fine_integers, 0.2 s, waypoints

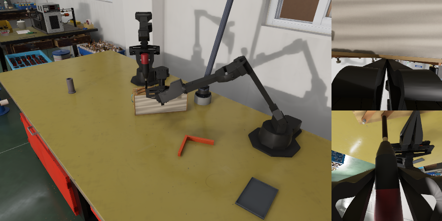R 338 -102 266, 45 61 -66, -80 60 1, 36. L 276 -64 135, -56 -77 -31, 81 -59 -1, 0. Camera 1002 781 664, -58 -64 -50, -74 67 1
33836,-10158,26599,-10413,20891,4830,3607,27620,-6412,13456,19480,9962,-14234,0

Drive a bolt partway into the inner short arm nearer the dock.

33840,-10155,26599,-10414,20895,4828,2607,27599,-6402,13458,19500,9973,-14229,0
